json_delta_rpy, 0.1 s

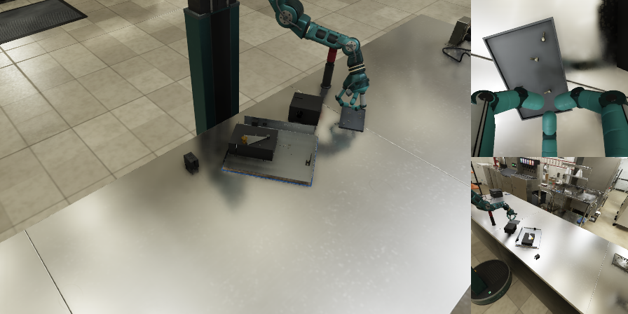R 558 155 39, 0 0 -100, -97 24 0, 16, tips 0 -17 136, 14 8 136, -14 8 136. Base. Camera 1154 -1002 932, -54 48 -69, 67 74 0

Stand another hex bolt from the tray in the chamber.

{"arm": {"position": {"x": -0.1, "y": 0.0, "z": -3.6}, "rotation": {"roll": 0.0, "pitch": 0.0, "yaw": 1.0}, "grip": 0.09, "thumb": {"thumb_x": 0.0, "thumb_y": 1.9, "thumb_z": -1.1}, "index": {"index_x": -1.7, "index_y": -1.0, "index_z": -1.1}, "middle": {"middle_x": 1.7, "middle_y": -1.0, "middle_z": -1.1}}}
